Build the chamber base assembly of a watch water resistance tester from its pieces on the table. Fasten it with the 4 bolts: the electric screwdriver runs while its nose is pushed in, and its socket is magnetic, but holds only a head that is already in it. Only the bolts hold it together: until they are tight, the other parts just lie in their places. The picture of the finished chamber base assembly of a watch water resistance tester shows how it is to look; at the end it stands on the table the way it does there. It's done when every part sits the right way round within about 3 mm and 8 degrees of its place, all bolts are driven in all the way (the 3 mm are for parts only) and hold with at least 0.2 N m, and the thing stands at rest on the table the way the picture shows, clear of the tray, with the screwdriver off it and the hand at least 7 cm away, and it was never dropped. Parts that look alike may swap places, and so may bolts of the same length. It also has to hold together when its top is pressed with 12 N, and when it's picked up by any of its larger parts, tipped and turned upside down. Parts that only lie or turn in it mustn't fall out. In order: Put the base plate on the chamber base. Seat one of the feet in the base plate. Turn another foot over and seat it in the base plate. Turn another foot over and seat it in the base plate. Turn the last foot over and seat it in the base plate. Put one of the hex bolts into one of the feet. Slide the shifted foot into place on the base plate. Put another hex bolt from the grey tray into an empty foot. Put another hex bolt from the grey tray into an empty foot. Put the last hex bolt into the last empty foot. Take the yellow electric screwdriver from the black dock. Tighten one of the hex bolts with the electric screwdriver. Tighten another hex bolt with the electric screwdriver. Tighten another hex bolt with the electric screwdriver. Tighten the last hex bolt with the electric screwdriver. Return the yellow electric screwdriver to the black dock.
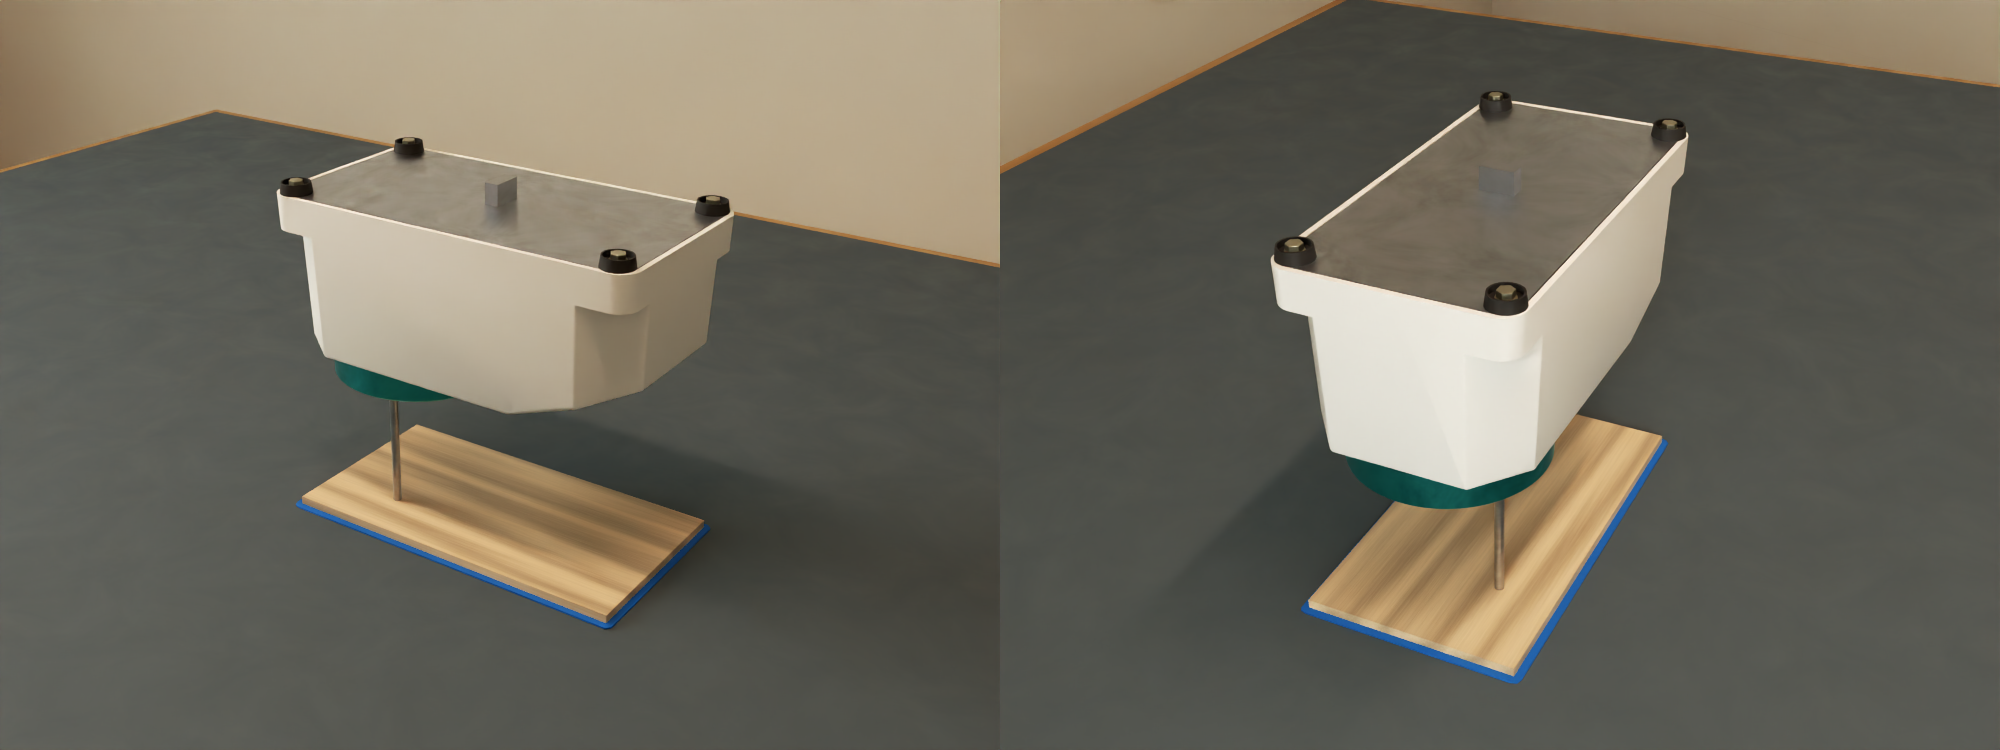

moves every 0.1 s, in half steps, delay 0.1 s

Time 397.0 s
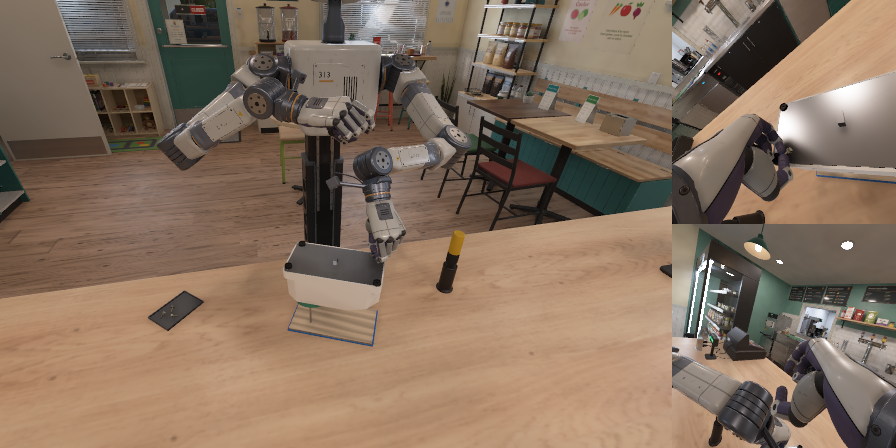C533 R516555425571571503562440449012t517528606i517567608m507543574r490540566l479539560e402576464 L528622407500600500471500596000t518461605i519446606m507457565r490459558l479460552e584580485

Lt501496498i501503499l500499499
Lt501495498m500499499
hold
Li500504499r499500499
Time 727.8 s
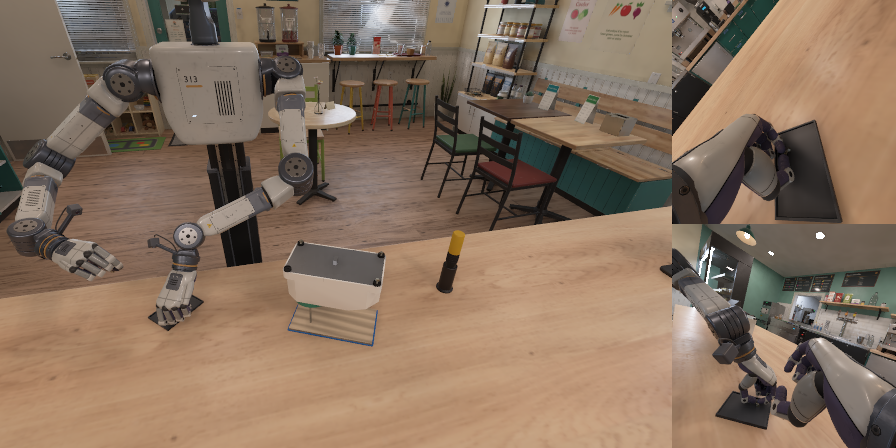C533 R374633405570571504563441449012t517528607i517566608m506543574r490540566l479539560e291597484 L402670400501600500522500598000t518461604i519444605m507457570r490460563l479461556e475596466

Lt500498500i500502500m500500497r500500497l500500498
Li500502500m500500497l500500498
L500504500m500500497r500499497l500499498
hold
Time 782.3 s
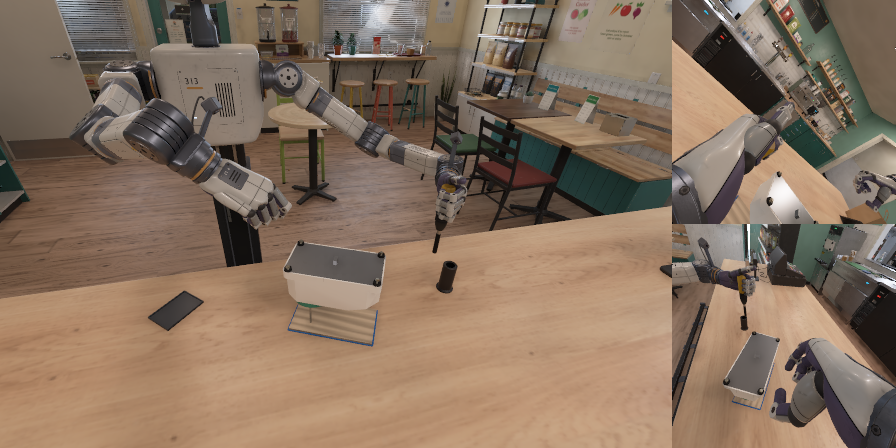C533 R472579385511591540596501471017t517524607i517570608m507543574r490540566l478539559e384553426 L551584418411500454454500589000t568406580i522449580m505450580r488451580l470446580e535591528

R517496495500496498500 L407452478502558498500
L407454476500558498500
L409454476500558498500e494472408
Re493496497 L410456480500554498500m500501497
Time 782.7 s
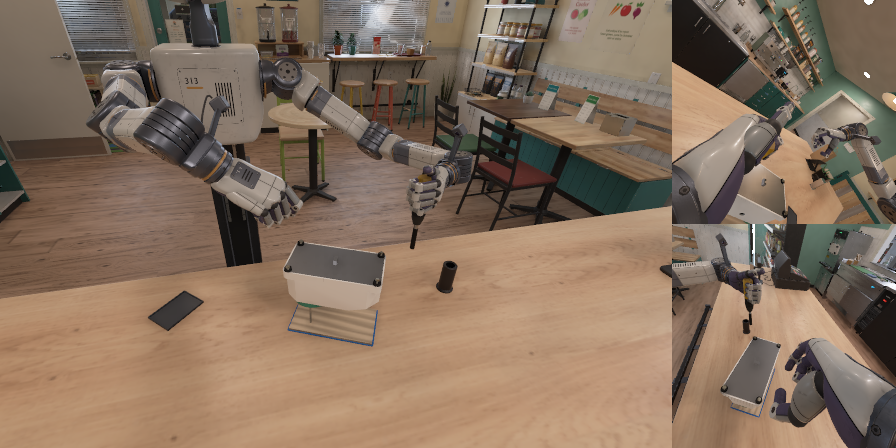C533 R474578385511591540596500473017t517524607i517570608m507543574r490540566l478539559e389550427 L534576415401500489489500599000t568406580i522449580m505451580r488451580l470446580e535587515

L423464484500548498500i500501497
L437476486500538498500
L454490489500528498500r500501498
L470498493500518500500
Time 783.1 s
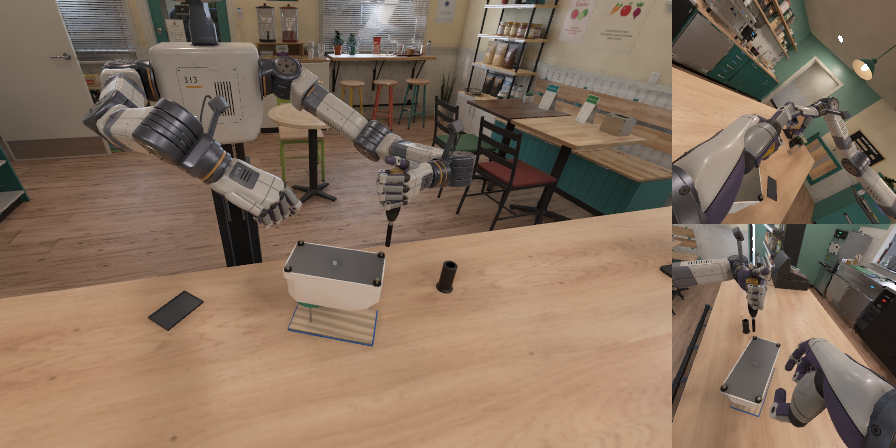C533 R474578385511591540596500473017t517524607i517570608m507543574r490540566l478539559e389549427 L517569413403501523523500597000t567406580i522449579m505451580r488451580l470446580e531581496

R500500500 L485502496500510500500
L494504499
L498502500
hold
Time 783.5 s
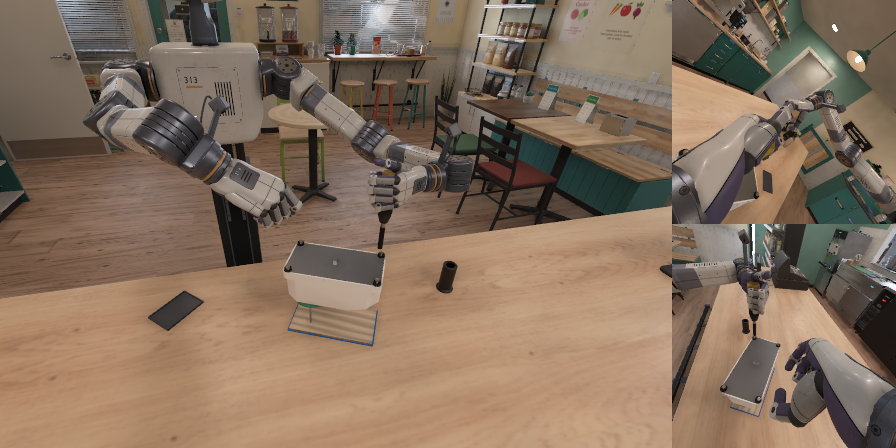C533 R474579385511591540596500473017t517524607i517570608m507543574r490540566l478539559e388550427 L516570412404500528528500596000t567406580i522449579m505451580r488452580l470446580e529581493

hold
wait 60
L500502500499500496500
L500506500
L500506500501500496500
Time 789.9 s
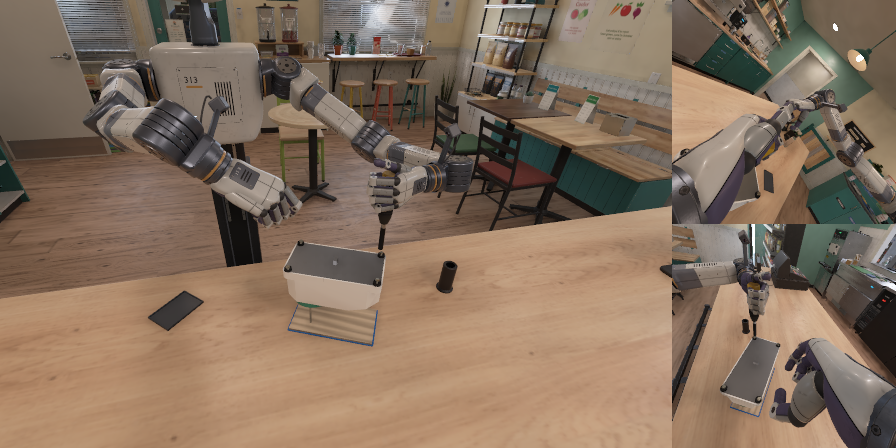C533 R474579385511591540596500473017t517524607i517570608m507543574r490540566l478539559e388550427 L516571412404501528528499596000t567406580i522449579m505451580r488452580l470447580e529581493

L500506500503500495500
L502506500
L502506500501500496500
hold
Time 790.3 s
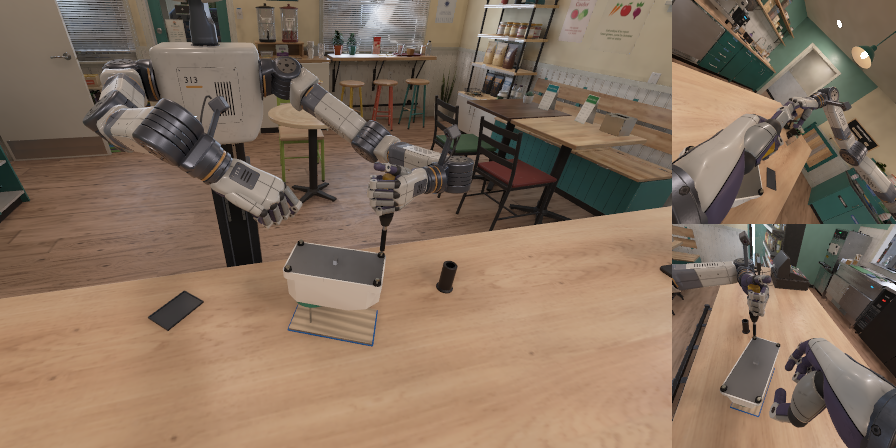C533 R474579385511591540596500473017t517524607i517570608m507543574r490540566l478539559e388550427 L516573412404503528527497596000t567406580i522449579m505451580r488452580l470447580e529580493

hold
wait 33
L500500500500500500500
hold
L500500500502500500500
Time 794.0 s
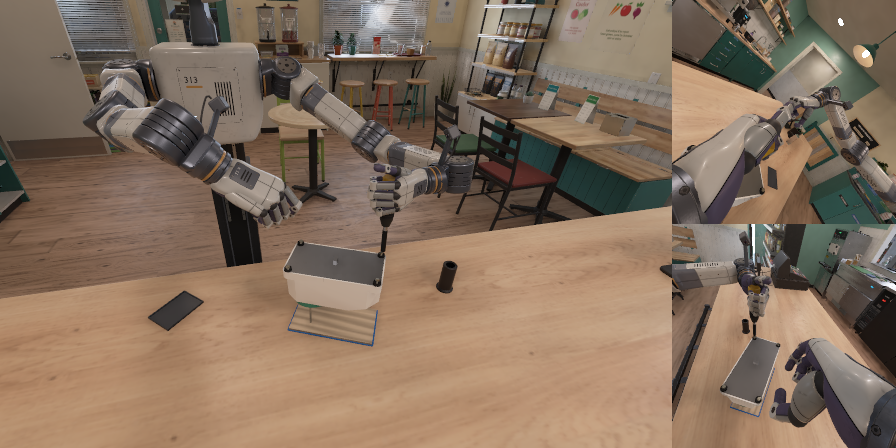C533 R474579385511591540596500473017t517524607i517570608m507543574r490540566l478539559e388550427 L516573412404503528527497596000t567406580i522449579m505451580r488452580l470447580e529580493

L500500500
L500502500
L500504500
L498504500
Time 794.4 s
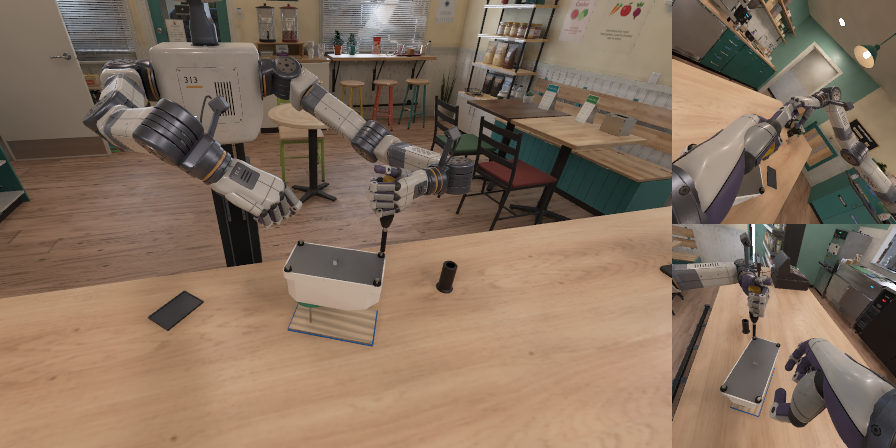C533 R474579385511591540596500473017t517524607i517570608m507543574r490540566l478539559e388550427 L516573412404502528527496596000t567406580i522449579m505451580r488452580l470446580e529580493

L496502501
L492504499500500498500
L486506498499500496500r500501498
L479508495501500492500
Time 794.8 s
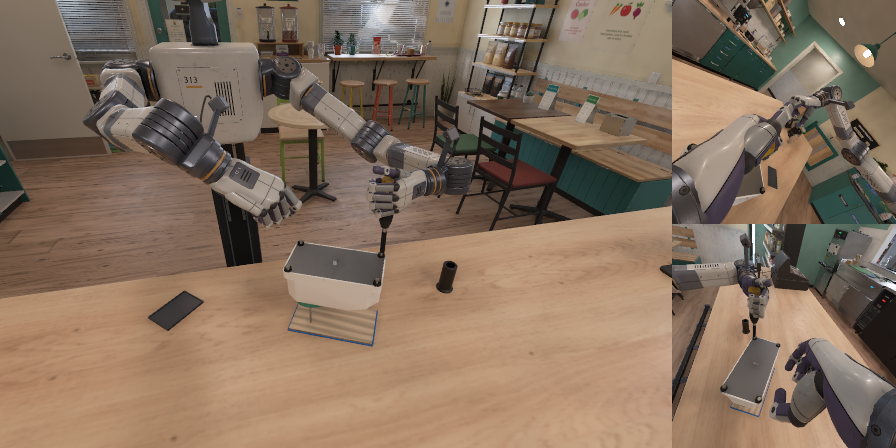C533 R474578385511591540596500473017t517524607i517570608m507543574r490540566l478539559e388550427 L515574412404504528527496596000t568406580i522449579m505451580r488452580l470447580e529581493

L475510496502500488500
L473512494504500485500
L473514496503500483500r500501497
L475514496503500483500
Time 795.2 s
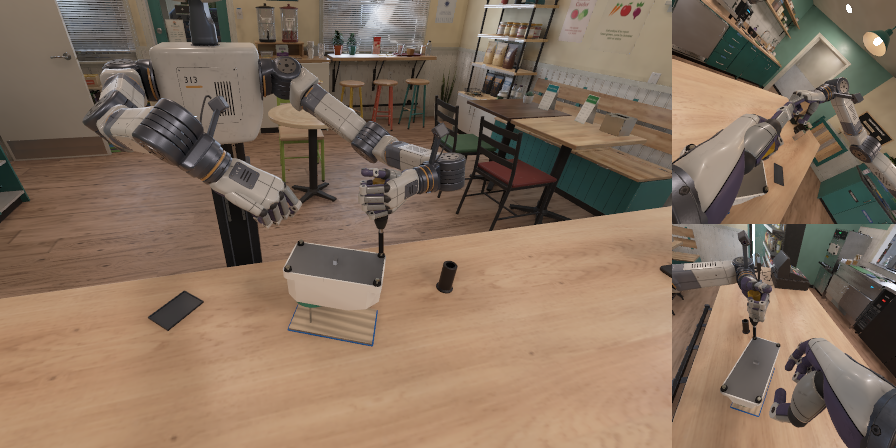C533 R474578385511591540596500473017t517524607i517570608m507543574r490540566l478539559e388550427 L510576411405513528527492596000t568406580i522449579m505451580r488452579l470447580e530581495

L477514494504500485500
L484510488508498489500m500501497l500501499
L491506483511498494500
L501500482512498502500
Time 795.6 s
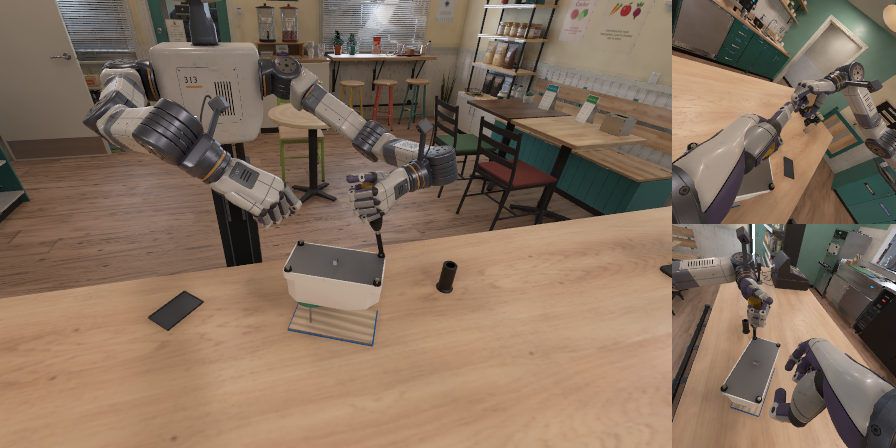C533 R474578385511591540596500473017t517524607i517570608m507543574r490540566l478539559e388550427 L506578409407523528525485596000t568406580i522449579m505452580r488453579l470447580e530580494

L510498484511498508500i500501497
L517496493506498511500l501501499
L521494503498500512500
L524494510494500513500
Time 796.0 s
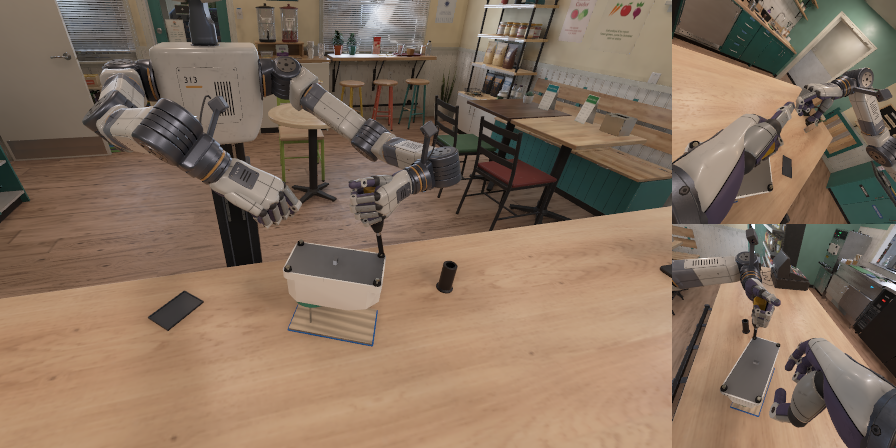C533 R473578385511591540596500473017t517524607i517570608m507543574r490540566l478539559e388550427 L507578407406517528525481595000t568406580i522450579m505452579r488453579l470447580e529579491

L527494516490500516500
L527494518490500516500
L525496516490500516500
L523496515490500514500
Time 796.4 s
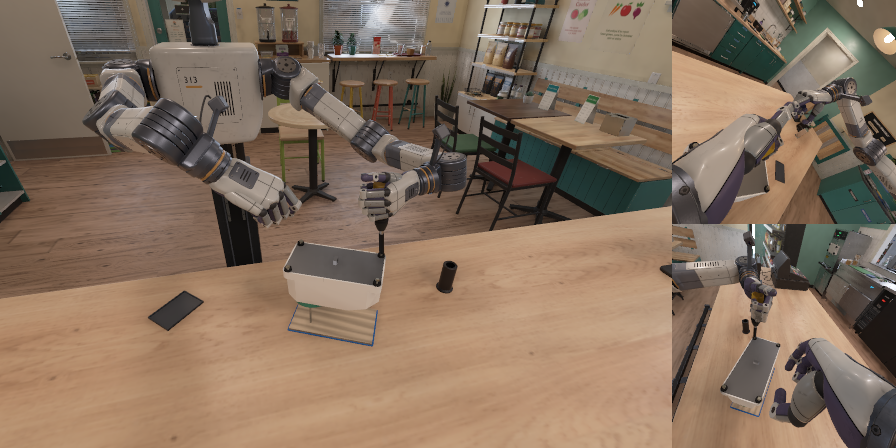C533 R474578385511591540596500473017t517524607i517570608m507543574r490540566l478539559e388550427 L512576410404509528527489596000t568406580i522450579m505452579r488453579l471448580e529580492

L518498509494500511500
L513498506497500507500
hold
hold
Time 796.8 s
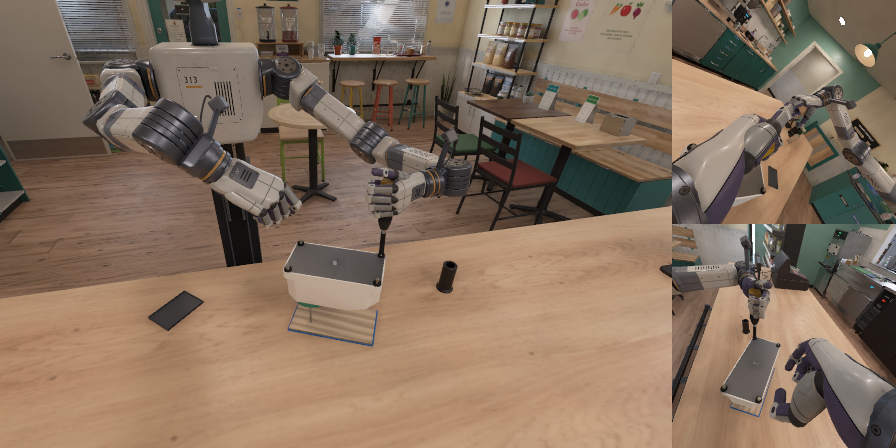C533 R474578385511591540596500473017t517524607i517570608m507543574r490540566l478539559e388550427 L515575412404503528527496596000t568406580i522450579m505452579r488453579l471448580e529581492

hold
hold
hold
hold
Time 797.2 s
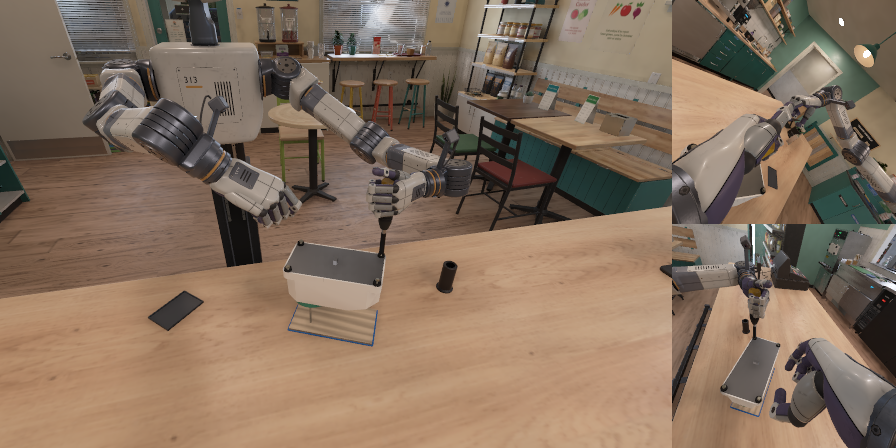C533 R474578385511591540596500473017t517524607i517570608m507543574r490540566l478539559e388550427 L515575412404503528527496596000t568406580i522450579m505452579r488453579l471448580e529581492

L500504500
L500506502
L500508502
L500510500
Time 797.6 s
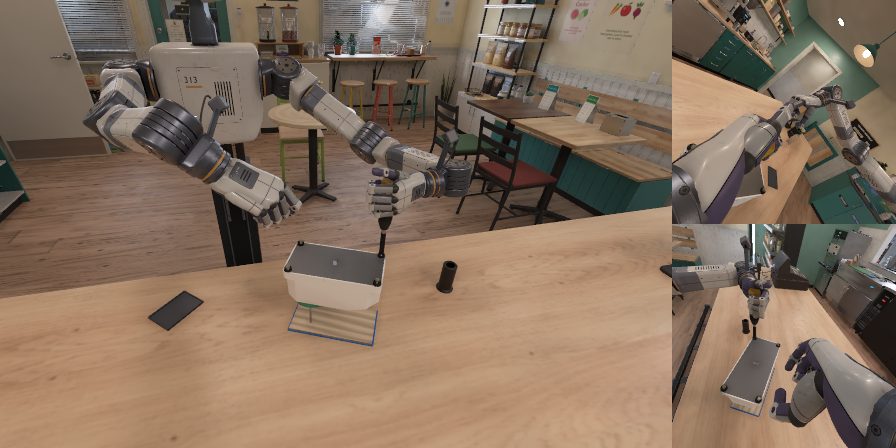C533 R473578385511591540596500473017t517524607i517570608m507543574r490540566l478539559e388550427 L515575412404503528528497596000t568406580i522450579m505452579r488453579l471448580e529581492

hold
L500508500
L500508500
L500510500
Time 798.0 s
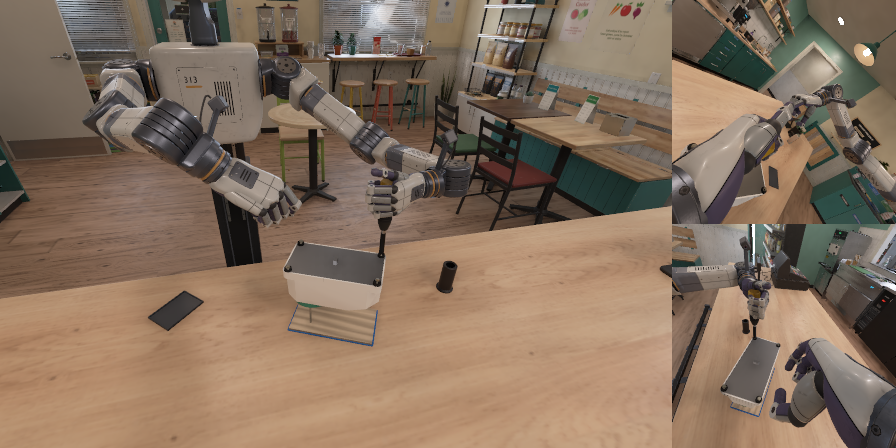C533 R473578385511591540596500473017t517524607i517570608m507543574r490540566l478539559e388550427 L515575412404504528527497596000t568406580i522450579m505452579r488453579l471448580e529582493

hold
hold
L502508498
L502510498
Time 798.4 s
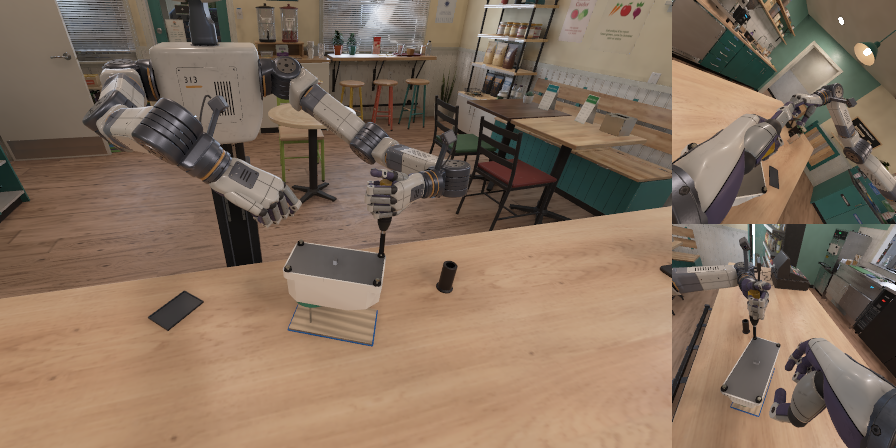C533 R473578385511591540596500473017t517524607i517570608m507543574r490540566l478539559e388550427 L515576412404504528527497596000t568406580i522450579m505452579r488453579l471448580e529582493

hold
L502510500
hold
L502510500
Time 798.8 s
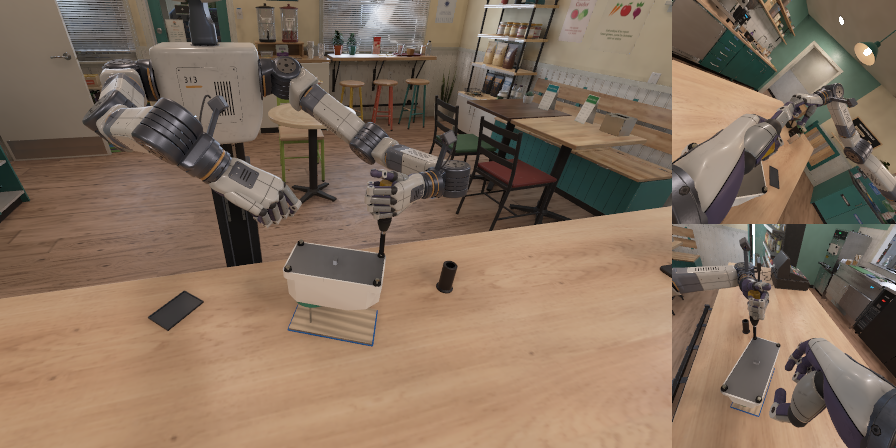C533 R473578385511591540596500473017t517524607i517570608m507543574r490540566l478539559e388550427 L515576412404504528527497596000t568406580i522450579m505452579r488453579l471448580e528582493

hold
hold
L502510498
hold
